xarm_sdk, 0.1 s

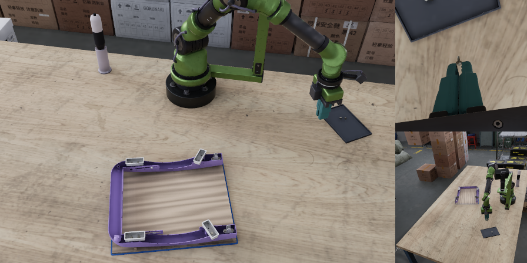R 115 423 78, -5 6 -100, 91 41 -2, 5. Camera 1114 230 961, -69 -13 -71, -18 98 0
arm.set_servo_cartesian([115.2, 422.9, 78.2, -178.9, -4.3, 114.0])
arm.set_gripper_position(46)

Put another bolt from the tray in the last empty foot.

arm.set_servo_cartesian([143.5, 388.3, 107.4, -177.0, 0.7, 110.7])
arm.set_gripper_position(117)
